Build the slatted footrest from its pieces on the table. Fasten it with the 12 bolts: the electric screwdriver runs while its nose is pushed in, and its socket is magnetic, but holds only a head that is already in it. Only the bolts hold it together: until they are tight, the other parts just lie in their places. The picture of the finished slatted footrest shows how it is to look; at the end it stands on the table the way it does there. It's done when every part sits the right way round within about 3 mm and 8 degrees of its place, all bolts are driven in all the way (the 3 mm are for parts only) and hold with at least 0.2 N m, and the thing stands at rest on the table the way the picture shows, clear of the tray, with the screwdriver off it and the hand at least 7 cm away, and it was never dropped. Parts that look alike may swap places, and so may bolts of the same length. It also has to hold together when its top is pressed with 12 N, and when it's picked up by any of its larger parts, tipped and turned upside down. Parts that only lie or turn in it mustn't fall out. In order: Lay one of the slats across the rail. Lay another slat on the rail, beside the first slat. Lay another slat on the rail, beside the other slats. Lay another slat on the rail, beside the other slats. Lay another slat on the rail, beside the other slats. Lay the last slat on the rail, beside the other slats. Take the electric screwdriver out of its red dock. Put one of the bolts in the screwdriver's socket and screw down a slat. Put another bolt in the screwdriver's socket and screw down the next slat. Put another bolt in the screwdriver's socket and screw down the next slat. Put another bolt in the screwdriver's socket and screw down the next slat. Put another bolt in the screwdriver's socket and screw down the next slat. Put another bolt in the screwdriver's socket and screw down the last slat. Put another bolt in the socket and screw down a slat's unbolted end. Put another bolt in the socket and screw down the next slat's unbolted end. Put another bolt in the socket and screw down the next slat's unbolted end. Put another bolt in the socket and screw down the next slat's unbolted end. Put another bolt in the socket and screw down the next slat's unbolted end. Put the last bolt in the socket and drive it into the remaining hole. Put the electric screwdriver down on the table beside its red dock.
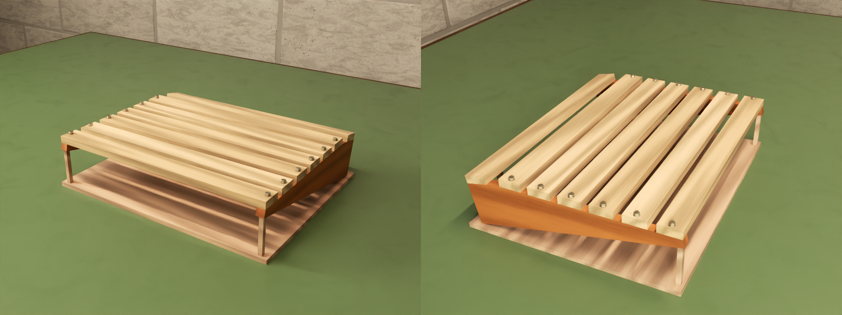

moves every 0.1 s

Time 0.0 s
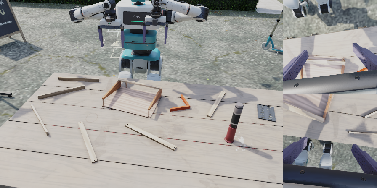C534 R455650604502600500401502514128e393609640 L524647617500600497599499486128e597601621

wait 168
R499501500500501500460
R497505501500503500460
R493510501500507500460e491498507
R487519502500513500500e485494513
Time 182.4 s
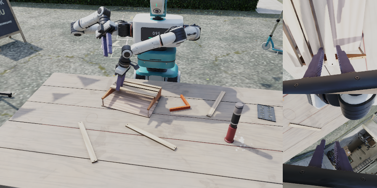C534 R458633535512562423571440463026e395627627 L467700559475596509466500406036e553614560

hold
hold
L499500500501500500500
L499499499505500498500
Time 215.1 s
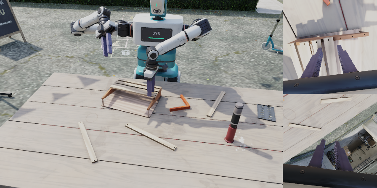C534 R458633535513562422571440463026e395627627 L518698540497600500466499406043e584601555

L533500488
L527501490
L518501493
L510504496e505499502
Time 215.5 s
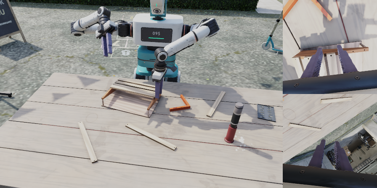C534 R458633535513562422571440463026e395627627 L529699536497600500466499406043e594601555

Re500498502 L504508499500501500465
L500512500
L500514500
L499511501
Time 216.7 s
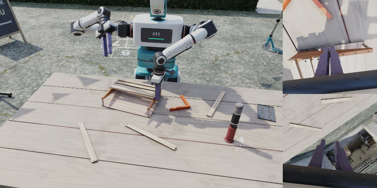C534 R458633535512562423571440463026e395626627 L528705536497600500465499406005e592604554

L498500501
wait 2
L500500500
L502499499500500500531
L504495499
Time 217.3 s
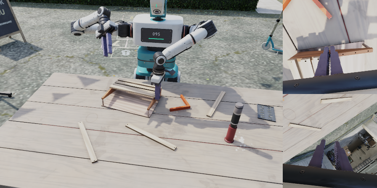C534 R458633535512562423571440463026e395626627 L528705536497600500465499406005e591603554

L504488499
L502488499
hold
hold
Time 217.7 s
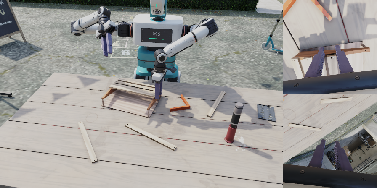C534 R458633535512562422571440463026e395626627 L529701536497600500465499406036e593602555

hold
hold
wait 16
L498500501
L495499502
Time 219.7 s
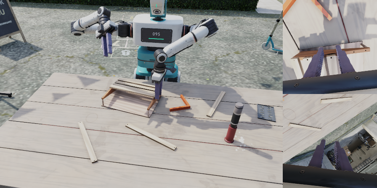C534 R458633535512562423571440463026e395626627 L529701536497600500465499406036e593602555

L489499503
L484500505
L483500505
L486500503
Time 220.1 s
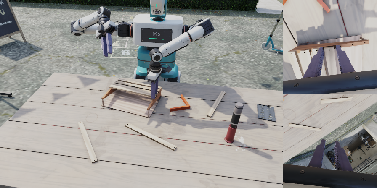C534 R458633535512562423571440463026e395626627 L522700538498600500465499406036e588602555

L493500505
L500500508
L502500508
L502500504
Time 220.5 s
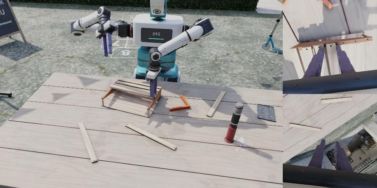C534 R458633535513562422571440463026e395626627 L521701540497600500465499406037e587601555

L499500498
L497500491
L496500490
L498500495
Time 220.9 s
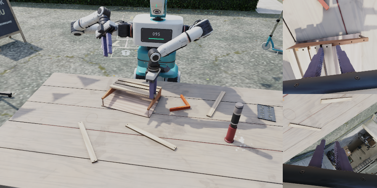C534 R458633535512562423571440463026e395626627 L520701537498600500465499406036e586602555

L500500500
L501500503
L501500503
hold
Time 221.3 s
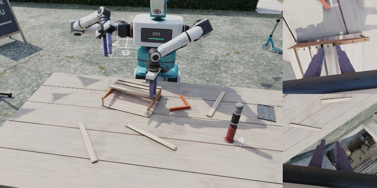C534 R458633535512562423571440463026e395626627 L521701538497600500465499406036e586602555

hold
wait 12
L501500501
L502501503500499500497
L502501503500499500509
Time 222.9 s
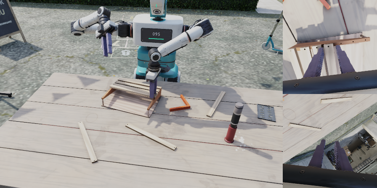C534 R458633535512562423571440463026e395626627 L521701539497600500466499406036e586602555

hold
L500500500
L500500500500500500497
L500500500
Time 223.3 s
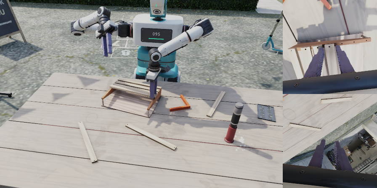C534 R458633535512562423571440463026e395626627 L521701539497600500466499406035e587602555

hold
hold
L500500500500500500497
hold
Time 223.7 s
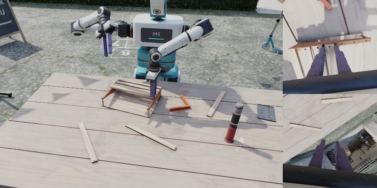C534 R458633535512562423571440463026e395626627 L521701539497600500466499406027e587602555

L500500500500500500497
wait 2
L500499500500500500496
L500498500500500500509
L500497501
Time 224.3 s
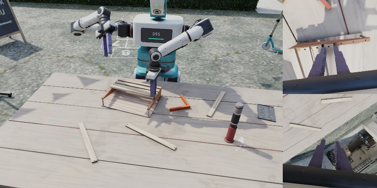C534 R458633535512562423571440463026e395626627 L521700539497600500466499406024e587602555

L500497501500500500497
L500498499500500500497
L500501500
hold
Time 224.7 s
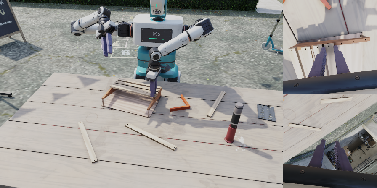C534 R458633535512562423571440463026e395626627 L521700539497600500466499406023e587601555

L500501501500500500497
hold
hold
L500500500500500500497
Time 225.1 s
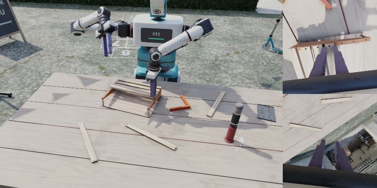C534 R458633535512562423571440463026e395626627 L521700539497600500466499406020e587601555

hold
L500500500500500500497
hold
L500500500500500500497
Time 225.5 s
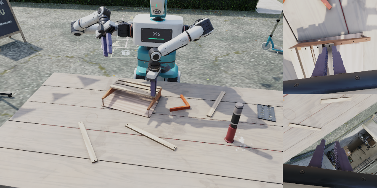C534 R458633535512562423571440463026e395626627 L521700539497600500466499406010e587601555

hold
L500500500500500500497
hold
L500500500500500500497
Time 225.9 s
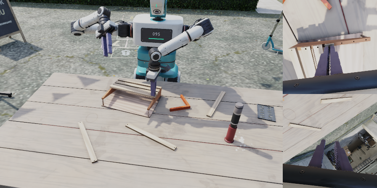C534 R458633535512562423571440463026e395626627 L521700539497600500466499406000e587601555

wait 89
L500500500500500500536
hold
hold
hold
hold
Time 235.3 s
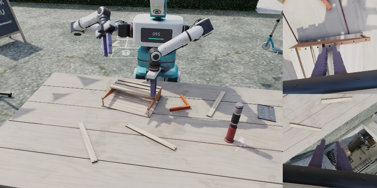C534 R458633535512562423571440463026e395626627 L521700539497600500466499406026e587601555

hold
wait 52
L500499499
L500497498
L499496498
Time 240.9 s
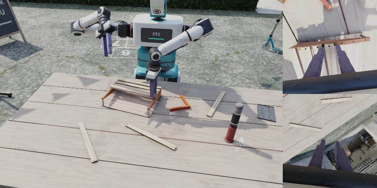C534 R458633535512562423571440463026e395626627 L521700539497600500466499406036e587601555

L499495500
hold
hold
L500500500500501500473
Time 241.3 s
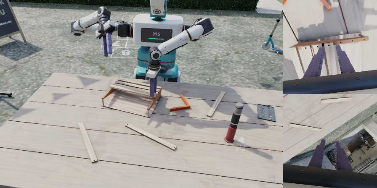C534 R458633535512562423571440463026e395626627 L521698539497600500466499406036e587601555

hold
hold
hold
hold
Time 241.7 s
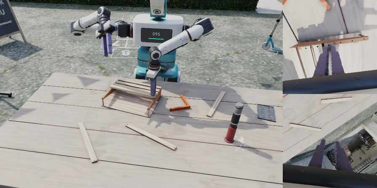C534 R458633535512562423571440463026e395626627 L521698539497600500465499406009e587601555

hold
hold
L500502500
L500504500
L500504500
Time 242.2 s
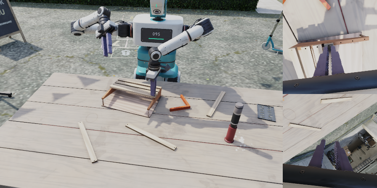C534 R458633535512562423571440463026e395626627 L521699539497600500465499406008e587601555

hold
hold
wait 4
L500502499
L500504499
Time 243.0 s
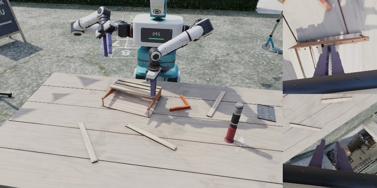C534 R458633535512562422571440463026e395626627 L521700539497600500465499406008e587602555

L500506500
L501506500
L501502500
L501498500
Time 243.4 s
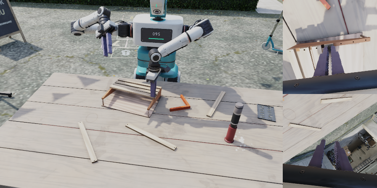C534 R458633535512562422571440463026e395626627 L521701539497600500465499406008e586602555

L500496500500499499528
L500496500
L500498500500500500500
L500499500
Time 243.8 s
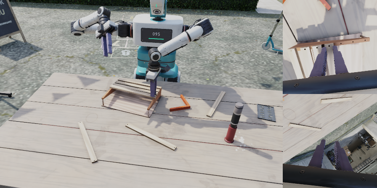C534 R458633535512562423571440463026e395626627 L521700539498600500466499406029e586602555

hold
hold
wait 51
L499499500500500500505
L497497501
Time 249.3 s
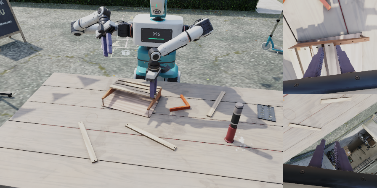C534 R458633535512562423571440463026e395626627 L521700539498600500466499406036e586602555

L493495503
L485495506501500501500
L476497509501500503505
L467499513502500505497
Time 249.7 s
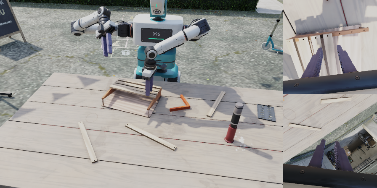C534 R458633535512562423571440463026e395626627 L513698542495600501466499406041e582602555

L461500515502500506500
L457501516502500506500
L456501517502500506507
L456501517502500506500
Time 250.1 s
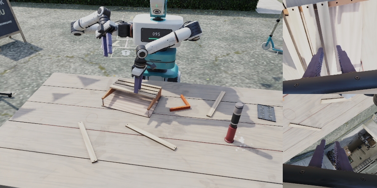C534 R458633535512562423571440463026e395626627 L494698549487599505466500406038e572605556

L456501517502500506500
L456500517502500506500
L457500517502500507500
L462501515502500506503
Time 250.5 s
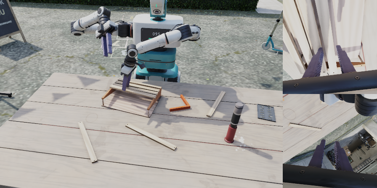C534 R458633535512562423571440463026e395626627 L475699556478597508466500406041e560610558

L470503512501500504500
L479504508501500503495
L487504505
L495503502
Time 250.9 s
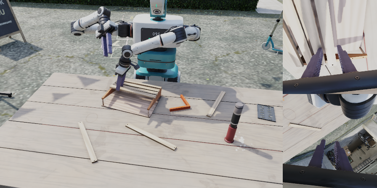C534 R458633535512562423571440463026e395626627 L467700559475596509466500406036e554614560

L499501500499500500505
hold
hold
L500500500
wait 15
L499500498
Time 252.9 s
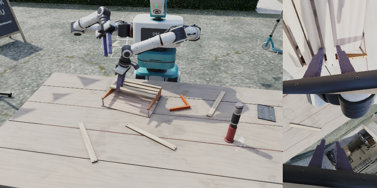C534 R458633535512562423571440463026e395626627 L467700559475596508466499406036e553613560

L499500499
L501500505501500500500
L502500508
L502500505
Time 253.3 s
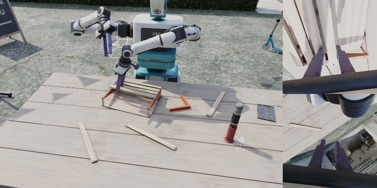C534 R458633535512562423571440463026e395626627 L467700560475596509466500406036e553613560

L500500499
L498500493
L496500490
L497500493
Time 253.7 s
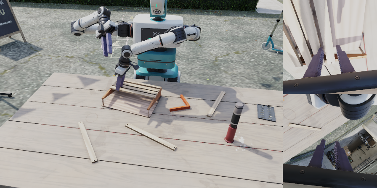C534 R458633535512562423571440463026e395626627 L467700558475596509466500406036e553614560

L499500499
L501500503
L502500504
hold
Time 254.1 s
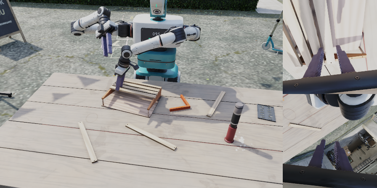C534 R458633535512562423571440463026e395626627 L467700559475596509466500406036e553614560

L500500500
hold
hold
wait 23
L500498500500500500508
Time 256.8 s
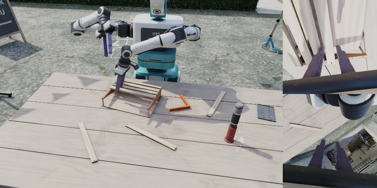C534 R458633535512562423571440463026e395626627 L467700559475596509466500406036e553614560

L500493500
L503485500
L509477499
R501502499501501499524 L518474497
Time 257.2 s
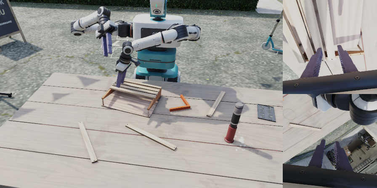C534 R458633535513562423570439463026e395626627 L470693559475596509466500406044e555610560

R503506496502502497500 L531477494
R506513492505503494500 L542481492
R510522486509506490500 L545484492
R514531481513509486500 L543486494
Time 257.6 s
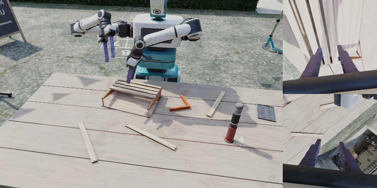C534 R461640531515568428560436452050e396627622 L487685556474596509466499406044e572602557

R517537477515511483500 L538488495
R518539475516512481500 L530490496
R519540475516513482500 L520494497
R519540476516514483500 L511497498
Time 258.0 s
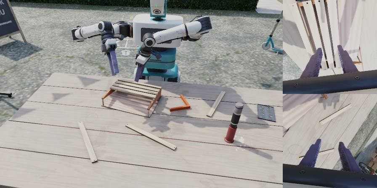C534 R470657520523579443531439427050e402630608 L498681554475596509466500406044e585598557

R519539476516514484500e516509472
R518539476515515486500 L501500500
R517538476515515487500
R517539475515516489500
